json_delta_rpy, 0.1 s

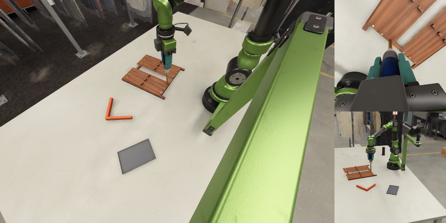R 297 76 165, -1 -2 -100, 87 -50 0, 34. Camera 19 448 528, 28 -38 -88, -80 -59 0

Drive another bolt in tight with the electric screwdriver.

{"arm": {"position": {"x": 0.5, "y": 9.4, "z": -0.9}, "rotation": {"roll": -3.6, "pitch": 0.5, "yaw": 0.0}, "grip": 0.01}}
